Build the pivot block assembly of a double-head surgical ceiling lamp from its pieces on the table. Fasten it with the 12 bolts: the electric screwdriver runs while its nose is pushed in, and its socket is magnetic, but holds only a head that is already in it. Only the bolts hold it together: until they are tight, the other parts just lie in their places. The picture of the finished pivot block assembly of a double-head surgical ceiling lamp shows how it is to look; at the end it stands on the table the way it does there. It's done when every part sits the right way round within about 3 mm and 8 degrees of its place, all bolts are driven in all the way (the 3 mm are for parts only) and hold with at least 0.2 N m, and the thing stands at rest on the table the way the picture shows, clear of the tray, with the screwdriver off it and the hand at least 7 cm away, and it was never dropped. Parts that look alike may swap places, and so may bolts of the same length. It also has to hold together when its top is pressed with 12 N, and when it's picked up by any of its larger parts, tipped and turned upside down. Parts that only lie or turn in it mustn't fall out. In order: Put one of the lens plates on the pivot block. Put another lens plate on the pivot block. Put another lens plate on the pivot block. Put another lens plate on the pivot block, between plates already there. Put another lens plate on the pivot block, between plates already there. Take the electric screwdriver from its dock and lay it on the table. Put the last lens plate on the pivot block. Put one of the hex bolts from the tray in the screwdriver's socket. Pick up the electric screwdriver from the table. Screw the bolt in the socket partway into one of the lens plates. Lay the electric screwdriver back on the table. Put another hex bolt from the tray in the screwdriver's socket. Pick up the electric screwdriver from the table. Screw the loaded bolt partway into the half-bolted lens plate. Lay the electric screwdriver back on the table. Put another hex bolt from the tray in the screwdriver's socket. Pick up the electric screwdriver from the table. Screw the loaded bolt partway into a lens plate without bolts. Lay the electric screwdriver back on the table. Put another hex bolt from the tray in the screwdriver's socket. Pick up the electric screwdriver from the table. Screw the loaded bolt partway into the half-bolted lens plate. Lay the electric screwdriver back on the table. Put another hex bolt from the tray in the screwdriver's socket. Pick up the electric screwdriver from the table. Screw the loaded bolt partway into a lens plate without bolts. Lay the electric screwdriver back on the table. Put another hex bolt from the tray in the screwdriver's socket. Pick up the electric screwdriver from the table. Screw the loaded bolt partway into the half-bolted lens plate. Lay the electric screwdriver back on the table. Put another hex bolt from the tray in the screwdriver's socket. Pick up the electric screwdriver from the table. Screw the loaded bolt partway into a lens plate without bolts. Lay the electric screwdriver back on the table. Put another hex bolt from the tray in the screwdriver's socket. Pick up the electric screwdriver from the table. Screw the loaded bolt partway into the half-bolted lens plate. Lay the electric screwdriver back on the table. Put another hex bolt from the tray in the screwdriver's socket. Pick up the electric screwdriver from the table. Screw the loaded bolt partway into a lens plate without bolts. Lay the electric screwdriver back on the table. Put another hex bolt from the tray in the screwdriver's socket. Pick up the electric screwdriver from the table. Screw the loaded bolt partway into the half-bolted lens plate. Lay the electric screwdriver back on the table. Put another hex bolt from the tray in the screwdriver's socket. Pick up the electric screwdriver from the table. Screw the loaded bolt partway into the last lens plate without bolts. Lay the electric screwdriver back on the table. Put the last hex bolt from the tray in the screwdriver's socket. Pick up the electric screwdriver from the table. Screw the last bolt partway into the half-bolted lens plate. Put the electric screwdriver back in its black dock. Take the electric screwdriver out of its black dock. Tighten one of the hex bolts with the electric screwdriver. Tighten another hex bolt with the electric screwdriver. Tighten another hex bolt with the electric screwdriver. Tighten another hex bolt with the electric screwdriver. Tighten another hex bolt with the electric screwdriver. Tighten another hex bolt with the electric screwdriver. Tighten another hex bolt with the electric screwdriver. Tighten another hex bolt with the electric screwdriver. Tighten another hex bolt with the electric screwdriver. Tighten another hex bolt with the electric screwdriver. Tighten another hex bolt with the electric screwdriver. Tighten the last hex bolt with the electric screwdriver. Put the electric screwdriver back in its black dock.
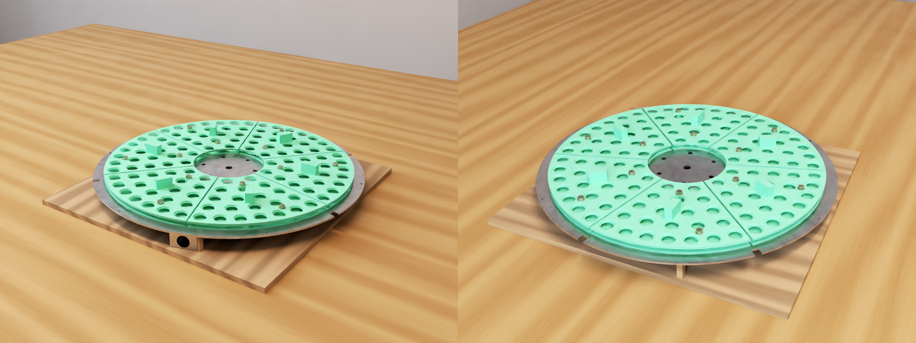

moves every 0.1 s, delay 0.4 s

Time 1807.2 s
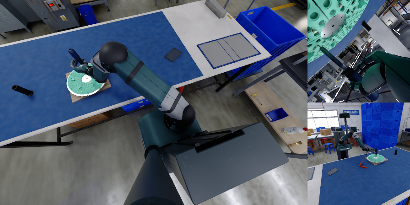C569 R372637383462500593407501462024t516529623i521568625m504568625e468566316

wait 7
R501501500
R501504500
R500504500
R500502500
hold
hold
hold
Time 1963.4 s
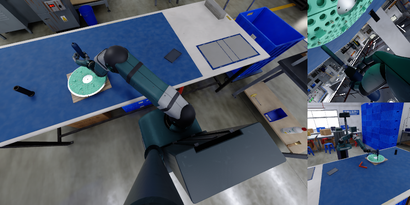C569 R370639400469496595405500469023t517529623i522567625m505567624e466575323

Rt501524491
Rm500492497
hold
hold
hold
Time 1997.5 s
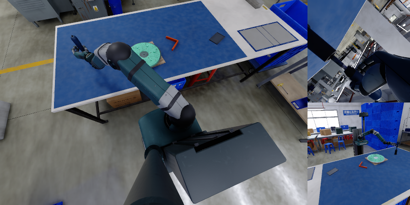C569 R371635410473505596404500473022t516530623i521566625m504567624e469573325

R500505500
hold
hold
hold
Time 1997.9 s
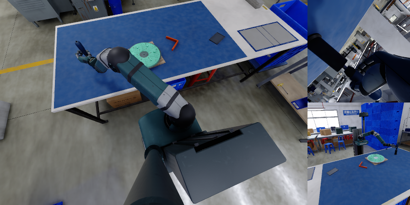C569 R371644410473505596404500473022t516530623i521566625m504567624e467579326

hold
R501500500
R501502500
R501504500
R500504500
R500504500
R500503500
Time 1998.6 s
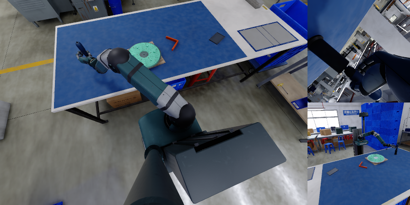C569 R371645410473505596404500473022t516530623i521566625m504567624e466580327

R501504500
R501504500
R500504500
R500504500
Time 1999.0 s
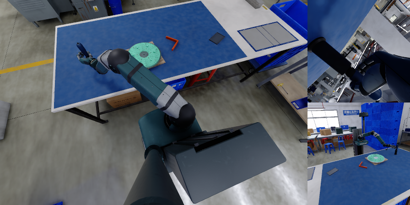C569 R371647410473505596404500473022t516530623i521566625m504567624e466582327

R500505500
R500506500
R500499500t503522492
Rt504522492
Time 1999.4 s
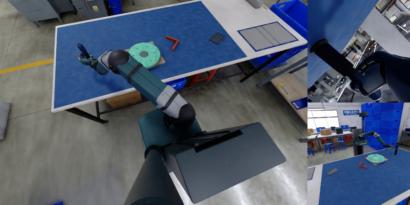C569 R371649410473504596404500473022t515530623i521566625m504567624e466583327

hold
hold
hold
Rt503523492
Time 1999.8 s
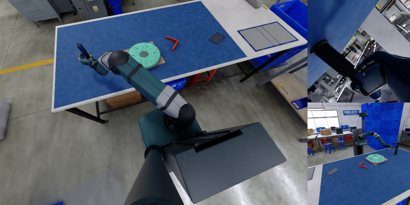C569 R371649410473504596404500473022t514530623i521566625m504567625e465584328

R500501500t503518494i500486495m501494498
Rt501507498i500495498m500498499
R500500500499500499500t500499500i500501500m500501500
Rt500497500i500503500m500503500
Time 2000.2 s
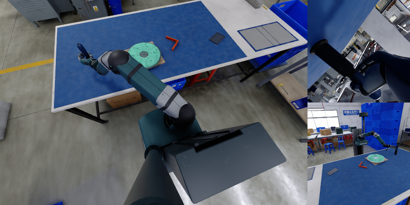C569 R371649410473505596404500473022t515530623i521566625m504567625e465583327

Rt500496500i500505500m500505500
Rt500483500i500516500m500513500
Rt500476501i500522501m500518501
Rt500480501i500517501m500517501
Rm500510500
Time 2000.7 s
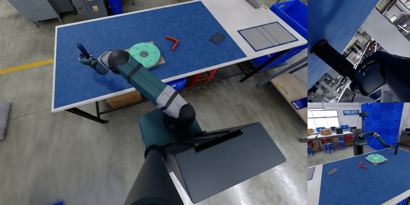C569 R371649410473506596404500473027t515527623i521569625m504570625e465583327

hold
hold
hold
hold
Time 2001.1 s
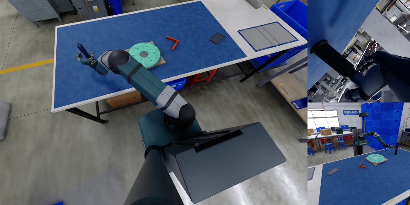C569 R371649410473506596404500473068t514505624i521589626m504588626e466583327

hold
R502500495
R504500488500499500500
R505499482500498500500
R506497479
R508498475500498500500
R509498470500497500500
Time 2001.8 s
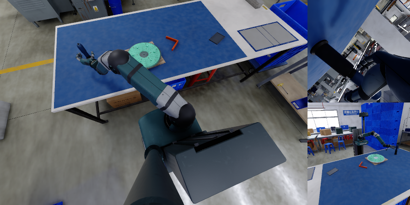C569 R371649409473506596404500472072t515503624i521590626m504590625e466583327

R509498472500497500500
R507499479
R504500488500499500500
hold
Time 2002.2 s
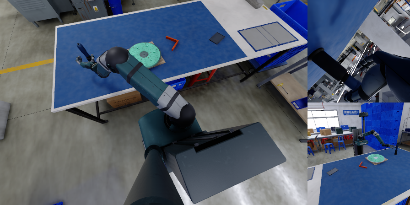C569 R373648400470506595405500470072t515503624i521590626m504590625e466577324

hold
hold
hold
hold
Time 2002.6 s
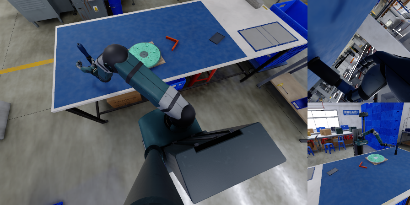C569 R376648391467506594406500467072t515503624i521590626m504590625e466572321

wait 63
Rt501501500
Rt517510501i500498498m500500499
Rt545534494i501493492m501498496
Rt555560477i501489486m501497492
Rt536577459i502494484m501498491
Rt511563461i501497487m500497490
Rt494538474i501502493
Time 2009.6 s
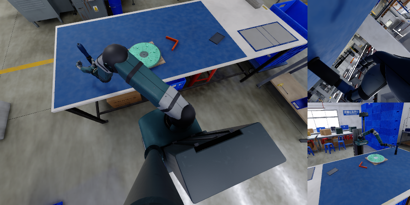C569 R376648391467506594406500467070t518505625i521589625m504590625e467571320

Rt493515488i500502497m500498496
Rt494506497
Rt497503499
hold
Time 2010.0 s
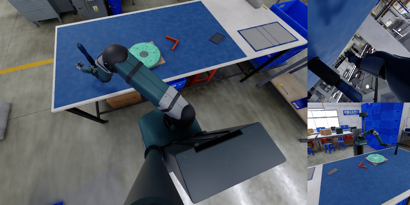C569 R376648391467506594406500467000t574579591i523579608m505586615e467571320

R500495500t499501499
R501486500
R503476500495501504500
R507469501486502510500
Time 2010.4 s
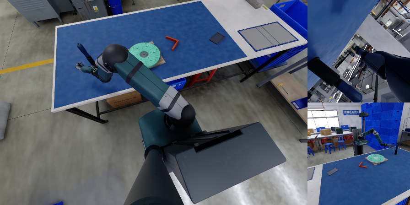C569 R376648391467506594406500467000t566595581i523581605m505584611e467571320

R511472502477503516500
R516482503470504521500
R518491504466505524500
R517493506464505526500
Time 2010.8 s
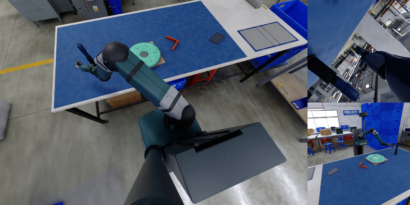C569 R377643391467507594406498467000t564596580i523581605m505584611e468568319

R516494507464505527500
R515494509465505528500
R514495511465505528500
R511495512466505529500
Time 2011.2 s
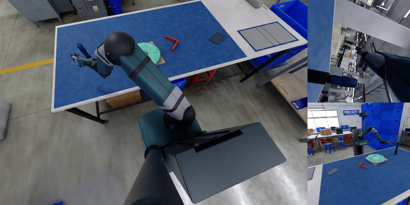C569 R382635391466535587410460481000t565596580i523581605m505584611e475559318

R510496513466505529500
R509497515466505529500
R508497517467505530500
R506498517467504531500
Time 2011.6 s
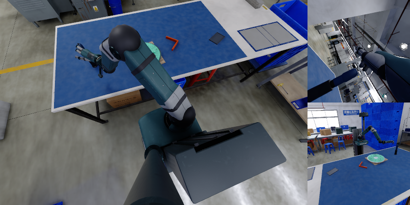C569 R388634394452558566434427517000t565596580i523581605m505584611e479556320

R505500517468504531500
R505500517468503531500
R504499520469503531500
R502500522470503530500
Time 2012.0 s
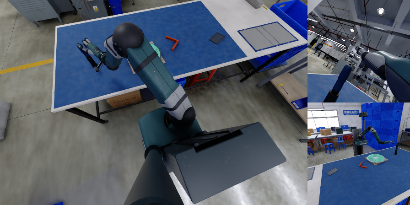C569 R390632398430559541470425558000t565596580i523581605m505584611e481557324

R498500527472503528500
R495499533476503526500
R490499536481502521500
R484502534487501514500
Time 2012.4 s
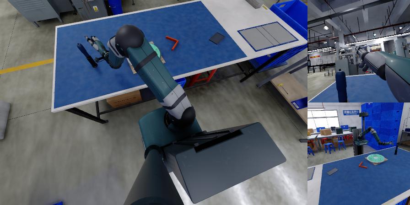C569 R391631405409536522503454589000t565596580i523581605m505584611e480562328

R478505525492500508500
R475509511496498504500
R477509500499498502500
R483507496500498501500
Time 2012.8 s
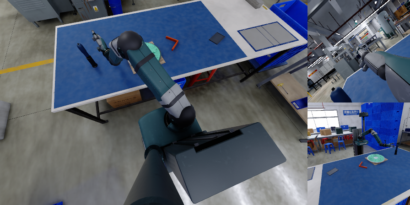C569 R388630417402507517517491598000t565595580i523581605m505584611e478570334

R491504497500499500500
hold
hold
R500500500
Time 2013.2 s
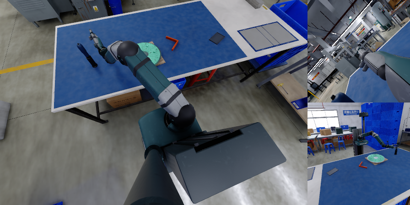C569 R378633422401500515515500599000t565595580i523581605m505584611e474582336

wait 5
R500500499
R495500497500499500500
R488499494500498500500
R480499490500497500500
R475499487500496500500
